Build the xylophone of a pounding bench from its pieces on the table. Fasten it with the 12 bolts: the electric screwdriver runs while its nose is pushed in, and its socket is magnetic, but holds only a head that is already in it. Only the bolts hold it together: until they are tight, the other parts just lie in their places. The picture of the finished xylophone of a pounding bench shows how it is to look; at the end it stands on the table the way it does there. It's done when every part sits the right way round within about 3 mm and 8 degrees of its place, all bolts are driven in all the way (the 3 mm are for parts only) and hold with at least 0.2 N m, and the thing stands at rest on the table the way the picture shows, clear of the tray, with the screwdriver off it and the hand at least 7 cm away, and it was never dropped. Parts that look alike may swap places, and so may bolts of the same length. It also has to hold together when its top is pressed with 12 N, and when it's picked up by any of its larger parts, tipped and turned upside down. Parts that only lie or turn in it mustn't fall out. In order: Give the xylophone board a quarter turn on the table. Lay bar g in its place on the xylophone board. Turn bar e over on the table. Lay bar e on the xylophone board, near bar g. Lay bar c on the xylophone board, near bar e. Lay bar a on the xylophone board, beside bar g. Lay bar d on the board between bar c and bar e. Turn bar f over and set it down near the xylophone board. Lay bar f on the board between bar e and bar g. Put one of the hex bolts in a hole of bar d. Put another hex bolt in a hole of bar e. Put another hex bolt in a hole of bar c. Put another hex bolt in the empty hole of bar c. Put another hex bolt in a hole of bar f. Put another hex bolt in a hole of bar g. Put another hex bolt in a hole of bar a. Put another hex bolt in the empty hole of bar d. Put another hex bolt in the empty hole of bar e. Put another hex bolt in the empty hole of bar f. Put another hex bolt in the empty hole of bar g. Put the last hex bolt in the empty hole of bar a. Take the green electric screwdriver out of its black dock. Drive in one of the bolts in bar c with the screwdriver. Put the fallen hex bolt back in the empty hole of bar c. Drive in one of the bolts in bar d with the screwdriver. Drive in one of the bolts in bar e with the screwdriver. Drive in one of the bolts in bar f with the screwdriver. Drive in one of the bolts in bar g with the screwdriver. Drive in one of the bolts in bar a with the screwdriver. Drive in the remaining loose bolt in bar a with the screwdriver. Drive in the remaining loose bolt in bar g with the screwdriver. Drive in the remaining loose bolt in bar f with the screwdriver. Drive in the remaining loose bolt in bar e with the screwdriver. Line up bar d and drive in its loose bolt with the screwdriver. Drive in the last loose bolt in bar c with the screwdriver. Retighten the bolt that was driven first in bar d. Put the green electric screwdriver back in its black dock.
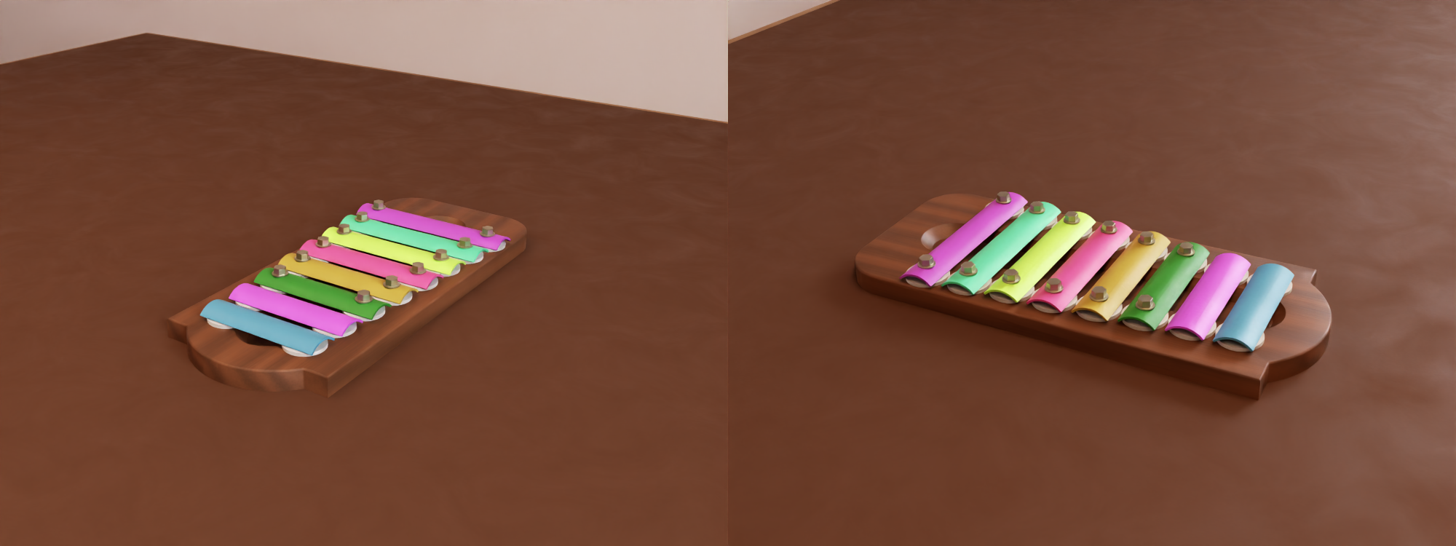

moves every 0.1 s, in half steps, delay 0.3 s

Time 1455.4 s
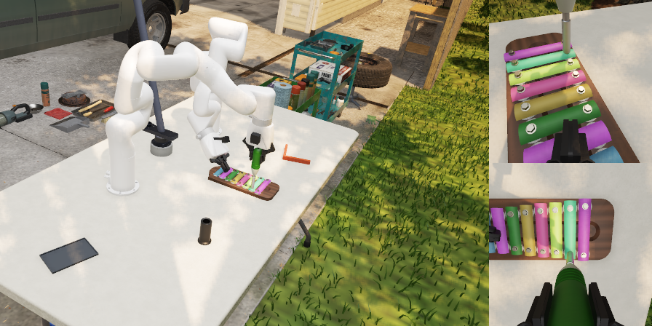C529 R538710634503600506591500458035e437615614 L509741659558557442430500429000e490614740

hold
R500508500
R500508500
R500508500
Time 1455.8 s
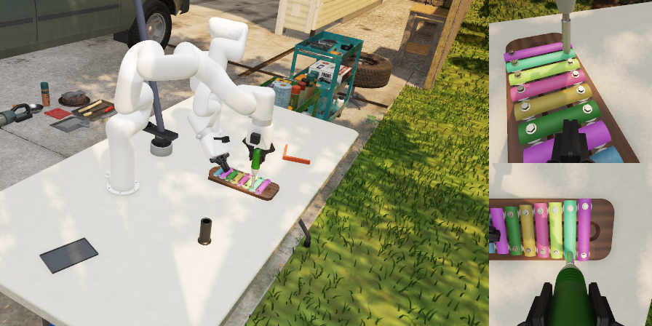C529 R538710634503600506591500458035e437615614 L509741659558557442430500429000e490614740

R500508500
hold
R498510501
hold
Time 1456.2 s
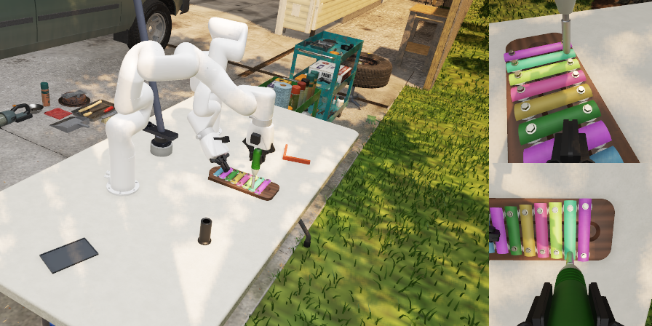C529 R538710634503600506591500458036e437615614 L509741659558557442430500429000e490614740

R498510501
R500510500
hold
hold
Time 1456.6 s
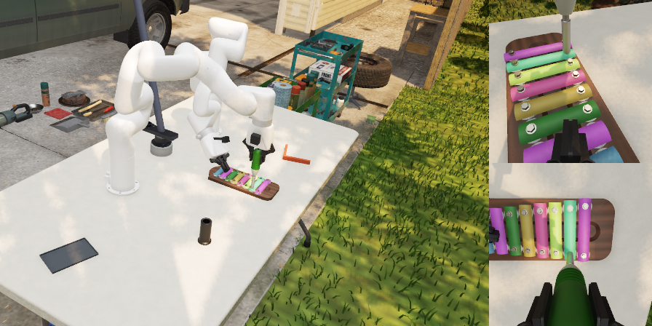C529 R538711634503600506591500458036e437615614 L509741659558557442430500429000e490614740

R497510499
hold
hold
hold
